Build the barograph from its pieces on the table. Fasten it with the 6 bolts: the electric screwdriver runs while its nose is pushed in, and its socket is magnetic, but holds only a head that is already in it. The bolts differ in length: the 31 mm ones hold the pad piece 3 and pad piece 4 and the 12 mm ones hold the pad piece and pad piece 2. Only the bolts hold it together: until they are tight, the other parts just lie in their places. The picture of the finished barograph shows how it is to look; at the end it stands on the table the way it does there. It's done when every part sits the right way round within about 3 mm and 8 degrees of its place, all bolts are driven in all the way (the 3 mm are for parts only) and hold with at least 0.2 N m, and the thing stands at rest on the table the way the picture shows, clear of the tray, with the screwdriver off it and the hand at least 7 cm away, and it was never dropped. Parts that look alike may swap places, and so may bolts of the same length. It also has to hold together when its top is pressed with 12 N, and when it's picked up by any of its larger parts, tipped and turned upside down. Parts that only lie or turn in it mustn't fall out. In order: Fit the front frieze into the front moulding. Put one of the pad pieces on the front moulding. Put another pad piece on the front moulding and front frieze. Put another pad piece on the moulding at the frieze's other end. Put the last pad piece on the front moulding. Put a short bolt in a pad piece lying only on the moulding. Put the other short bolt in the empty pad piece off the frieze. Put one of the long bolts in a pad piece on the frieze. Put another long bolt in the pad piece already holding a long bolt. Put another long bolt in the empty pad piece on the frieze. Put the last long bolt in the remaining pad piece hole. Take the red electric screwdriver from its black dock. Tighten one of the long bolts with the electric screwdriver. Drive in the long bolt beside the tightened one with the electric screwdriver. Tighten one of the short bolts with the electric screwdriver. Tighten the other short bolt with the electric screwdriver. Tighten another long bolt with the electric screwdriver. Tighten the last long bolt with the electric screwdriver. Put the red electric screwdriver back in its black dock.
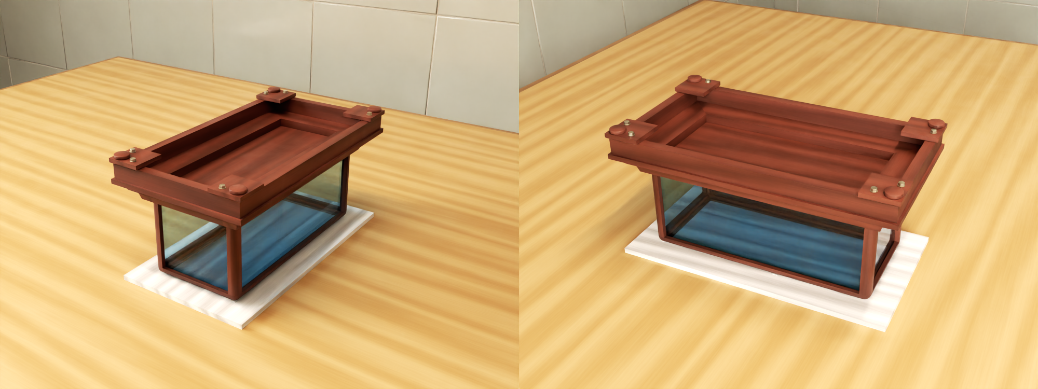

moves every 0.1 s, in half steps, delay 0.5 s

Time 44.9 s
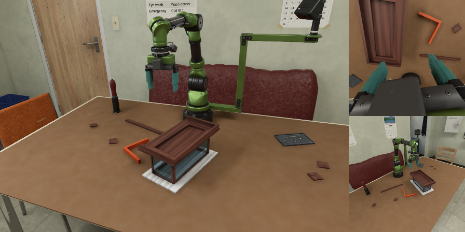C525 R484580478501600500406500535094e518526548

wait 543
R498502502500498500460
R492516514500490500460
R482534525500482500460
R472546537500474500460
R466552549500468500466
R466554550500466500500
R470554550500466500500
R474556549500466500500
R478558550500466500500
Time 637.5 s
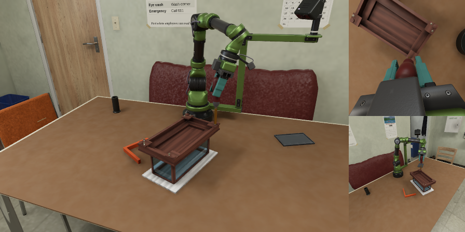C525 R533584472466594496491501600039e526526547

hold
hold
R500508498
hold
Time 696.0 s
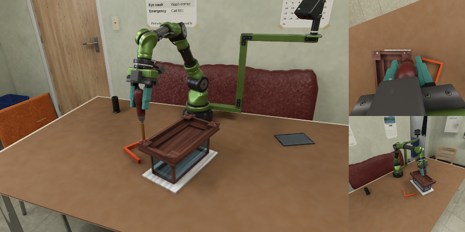C525 R464584443485594469412501547039e499534534

hold
hold
hold
hold
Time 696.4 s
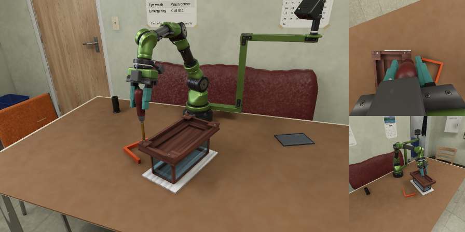C525 R464585443485594469412501547039e499534535

hold
hold
hold
hold
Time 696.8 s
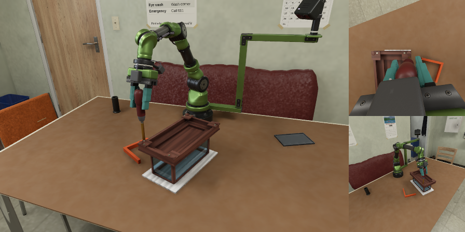C525 R464585443485594469412501547039e499534535

hold
R500508498
hold
R500510500
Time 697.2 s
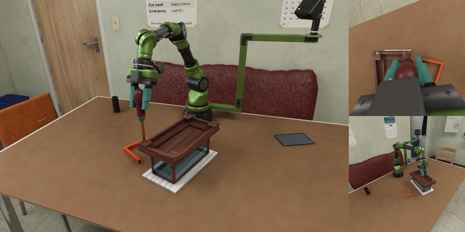C525 R464585443485594469412501547039e499534535

hold
hold
hold
hold
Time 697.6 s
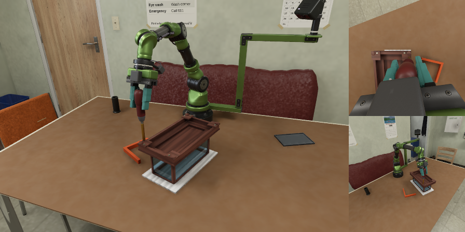C525 R464585443485594469412501547039e499534534

R498510500
hold
hold
hold
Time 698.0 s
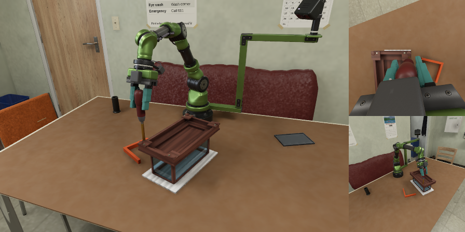C525 R464585443485594469412501547039e499534535

hold
hold
R500510500
hold
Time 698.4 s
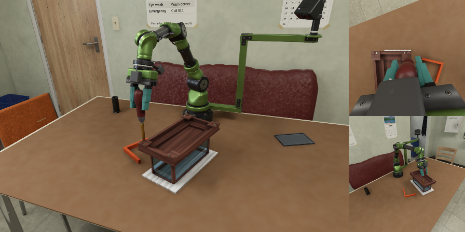C525 R464585443485594469412501547039e499534535

hold
R500508498
hold
hold
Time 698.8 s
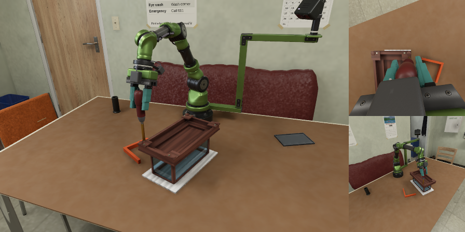C525 R464585443485594469412501547039e499534535

hold
R498508500
hold
hold
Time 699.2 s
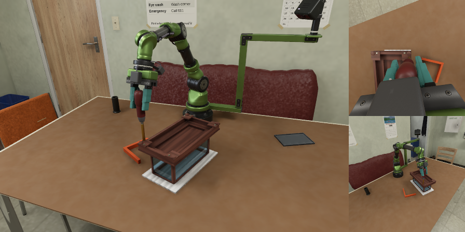C525 R464585443485594470412501547039e499534534

hold
R500508498
hold
R500508500
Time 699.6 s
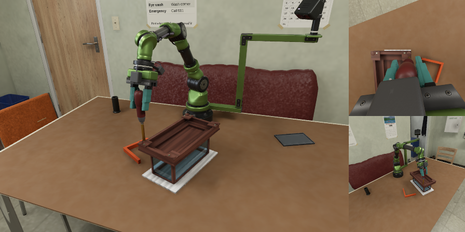C525 R464586443485594469412501547039e499534534

hold
hold
hold
R500508500
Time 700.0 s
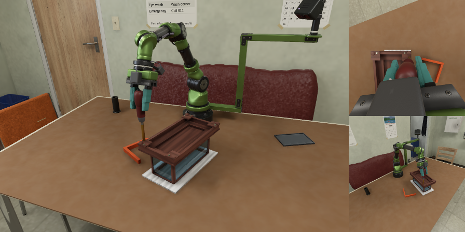C525 R464586443485594470412501547039e499534534

hold
R502508500
hold
R500508500
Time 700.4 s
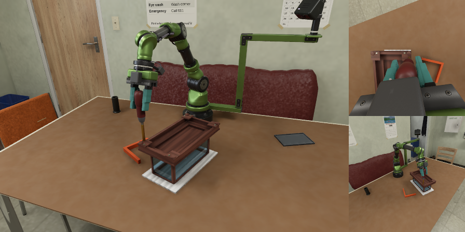C525 R464586443485594469412501547039e499534534

hold
hold
hold
hold
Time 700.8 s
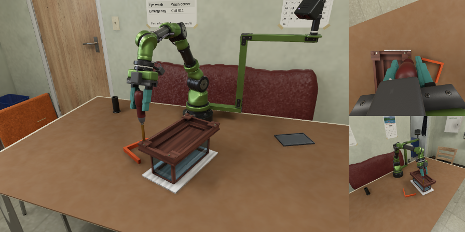C525 R464586443485594469411501546039e499534535

R500510500
R498510500
R498510500
hold
